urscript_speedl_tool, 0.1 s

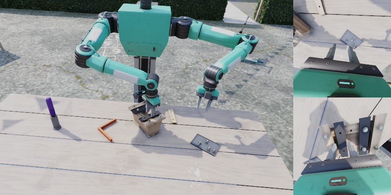R 51 753 889, 1 100 0, -58 0 82, 37. L 340 699 873, -13 98 -18, 97 9 -23, 41. Base. Camera 1659, 2 59 81, 100 -4 0

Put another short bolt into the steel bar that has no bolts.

speedl(in_tool([0.060, 0.064, -0.112, 0.00, -0.03, -0.61]), a=5) # right
rq_move(169) # right
speedl(in_tool([-0.046, 0.047, 0.190, 0.22, -0.71, 0.47]), a=5) # left
rq_move(184) # left
set_base([0.000, 0.000, 0.00])
